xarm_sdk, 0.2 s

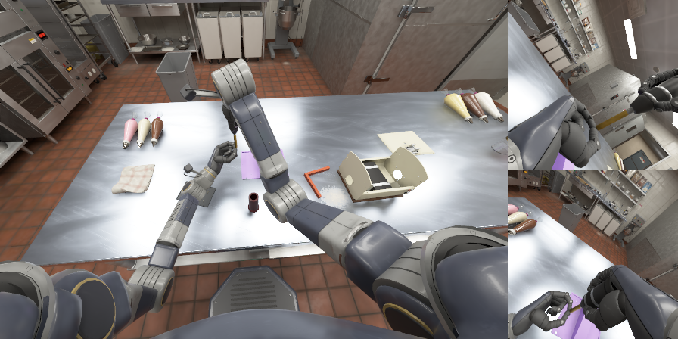R 571 34 310, 8 4 -100, 100 0 8, 26, tips 15 29 123, 23 68 125, 6 71 125, -10 43 56, -21 42 51. L 581 25 182, 18 -95 24, -98 -19 -4, 0, tips 17 -39 107, 19 -51 108, 7 -45 63, -10 -43 56, -22 -42 51. Base. Camera 108 -5 673, 59 -4 -80, -7 -100 0
right.set_servo_cartesian([570.6, 34.5, 309.8, 175.5, -2.4, 90.5])
right.set_gripper_position(231)
right.move_thumb(15.0, 28.5, 123.3)
right.move_index(23.5, 68.2, 125.2)
right.move_middle(6.0, 71.2, 124.6)
right.move_ring(-9.9, 43.1, 55.6)
right.move_little(-21.5, 41.5, 51.0)
left.set_servo_cartesian([581.0, 25.4, 181.8, -8.4, -76.0, 109.3])
left.set_gripper_position(0)
left.move_thumb(17.5, -39.3, 106.5)
left.move_index(19.2, -51.1, 108.0)
left.move_middle(6.7, -44.6, 63.1)
left.move_ring(-10.3, -42.9, 55.7)
left.move_little(-22.3, -42.1, 50.7)
base.move(0.0, 0.0, 0.0)

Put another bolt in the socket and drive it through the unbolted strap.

right.set_servo_cartesian([570.5, 33.9, 307.2, 175.7, -2.2, 90.4])
right.set_gripper_position(103)
right.move_thumb(17.8, 57.5, 111.5)
right.move_index(21.0, 55.4, 121.1)
right.move_middle(6.1, 54.1, 118.5)
right.move_ring(-10.8, 42.7, 56.0)
right.move_little(-20.9, 40.8, 51.3)
left.set_servo_cartesian([581.0, 25.0, 179.0, -8.4, -76.0, 109.3])
left.move_thumb(20.5, -48.3, 101.5)
left.move_index(21.2, -43.1, 102.9)
left.move_middle(6.7, -44.6, 63.6)
left.move_ring(-10.4, -43.0, 55.4)
left.move_little(-21.9, -42.1, 50.7)
